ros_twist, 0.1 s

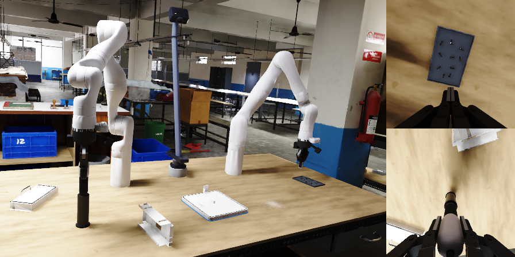R 404 -554 200, 0 0 -100, 99 -17 0, 34. L 252 652 92, 0 -1 -100, 34 -94 1, 0. Camera 1456 -725 551, -86 47 -18, 47 88 8

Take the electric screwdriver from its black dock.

right_twist: {linear: {x: 0.001, y: 0.000, z: 0.008}, angular: {x: 0.00, y: 0.00, z: 0.00}}
right_gripper: {position: 0.000}
left_twist: {linear: {x: 0.007, y: 0.004, z: -0.005}, angular: {x: 0.00, y: 0.00, z: 0.04}}
left_gripper: {position: 0.000}
